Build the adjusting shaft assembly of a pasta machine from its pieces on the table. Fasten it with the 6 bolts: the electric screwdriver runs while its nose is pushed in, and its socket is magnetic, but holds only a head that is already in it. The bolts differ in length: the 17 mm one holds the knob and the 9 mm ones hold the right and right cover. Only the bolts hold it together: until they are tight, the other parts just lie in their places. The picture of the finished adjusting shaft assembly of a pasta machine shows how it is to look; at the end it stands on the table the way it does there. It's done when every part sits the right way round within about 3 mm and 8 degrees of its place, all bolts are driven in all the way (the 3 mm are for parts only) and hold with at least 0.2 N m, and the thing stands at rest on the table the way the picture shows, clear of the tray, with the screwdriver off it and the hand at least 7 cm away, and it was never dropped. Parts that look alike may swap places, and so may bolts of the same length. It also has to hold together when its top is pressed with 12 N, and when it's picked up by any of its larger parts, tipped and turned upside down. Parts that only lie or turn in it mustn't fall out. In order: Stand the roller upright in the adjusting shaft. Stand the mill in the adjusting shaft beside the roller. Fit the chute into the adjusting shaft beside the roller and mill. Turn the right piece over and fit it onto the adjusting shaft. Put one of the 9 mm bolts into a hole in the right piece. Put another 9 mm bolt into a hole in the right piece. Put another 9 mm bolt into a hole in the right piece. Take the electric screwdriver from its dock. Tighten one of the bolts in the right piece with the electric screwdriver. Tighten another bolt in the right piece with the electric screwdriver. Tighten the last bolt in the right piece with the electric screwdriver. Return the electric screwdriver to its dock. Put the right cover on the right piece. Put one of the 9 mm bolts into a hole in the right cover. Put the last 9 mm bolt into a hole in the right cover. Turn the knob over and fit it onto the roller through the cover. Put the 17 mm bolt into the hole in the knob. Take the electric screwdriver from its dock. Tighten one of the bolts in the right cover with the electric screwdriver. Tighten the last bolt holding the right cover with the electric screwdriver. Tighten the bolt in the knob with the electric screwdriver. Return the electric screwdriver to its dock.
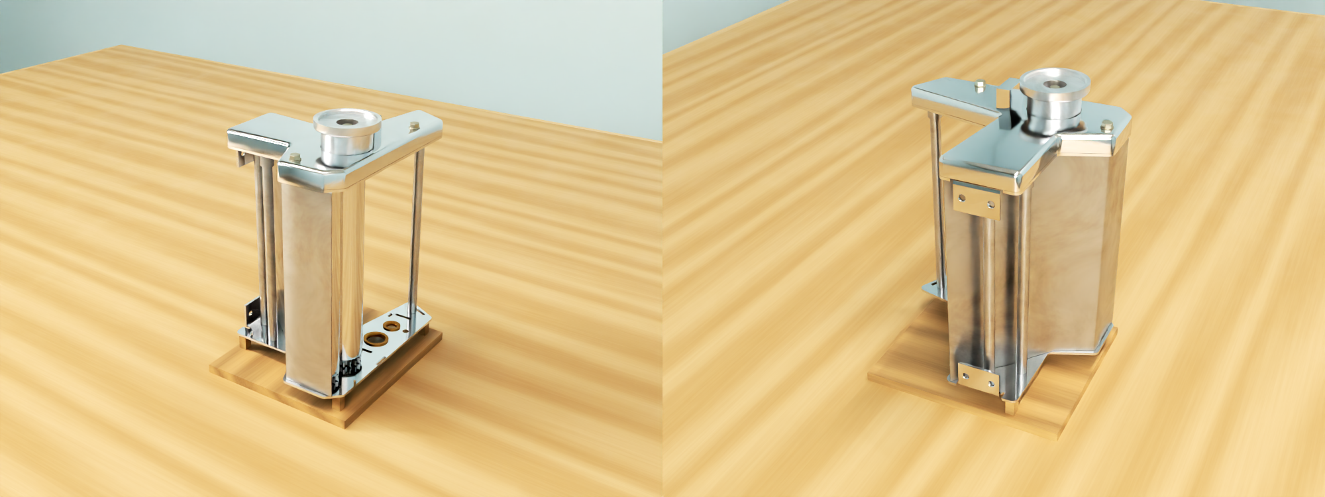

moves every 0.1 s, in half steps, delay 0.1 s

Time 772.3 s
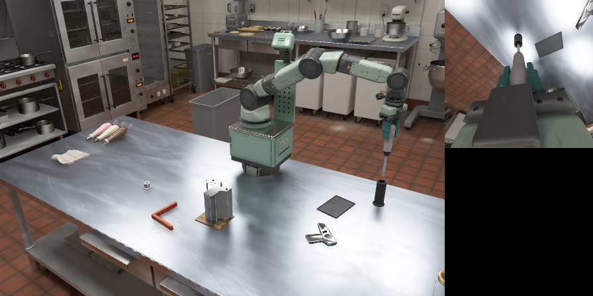C525 R659656594500600500411500454034e589590637

R502540501
R501558503
R499574502
R499582502
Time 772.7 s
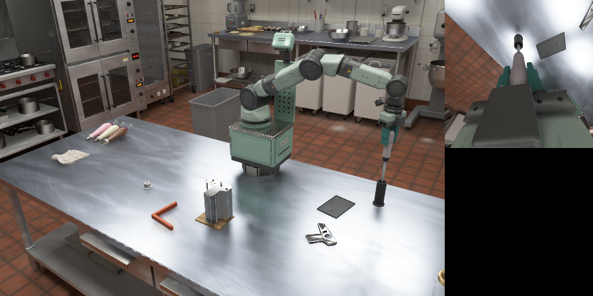C525 R659665595500600500411500454034e590592636

R500578500
R500566500
R500550500
R500536500
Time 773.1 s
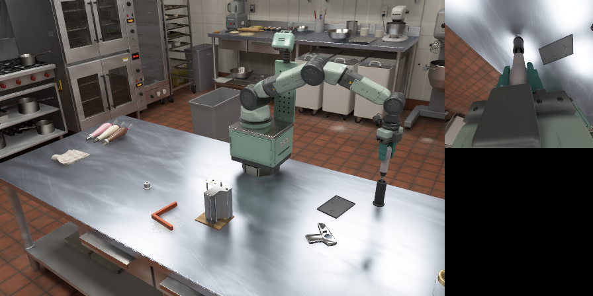C525 R659682595500600500411500454034e592597634

R500522500
R500510500
R500504500
hold
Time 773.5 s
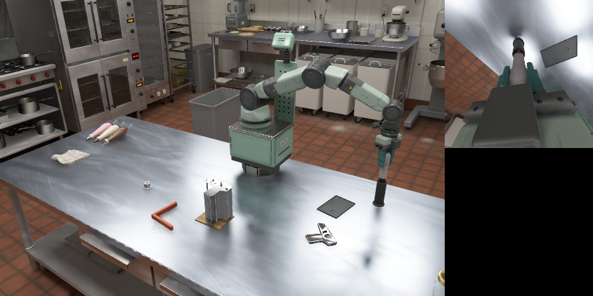C525 R659688595500600500411500454034e592599633

hold
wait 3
R500502500
R500506500
R500508500
